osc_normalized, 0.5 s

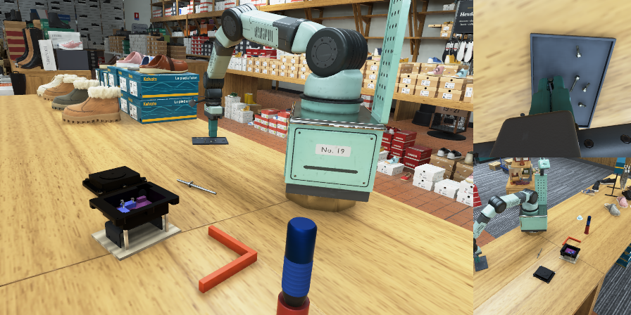R 429 -454 29, 0 0 -100, -56 83 0, 6. Camera 81 870 389, 17 -93 -32, -98 -19 4

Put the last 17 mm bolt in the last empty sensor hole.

[-0.019, 0.000, -0.001, -0.001, 0.002, -0.531, 0.89]
